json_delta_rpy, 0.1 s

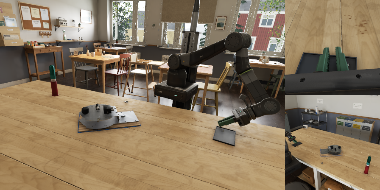R 398 403 813, 26 -79 -56, -96 -28 -5, 13. Base. Camera 1284 478 1227, -79 -50 -34, -55 83 5

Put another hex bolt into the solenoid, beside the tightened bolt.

{"arm": {"position": {"x": -4.7, "y": 5.6, "z": -5.0}, "rotation": {"roll": -1.3, "pitch": 0.4, "yaw": 0.6}}}
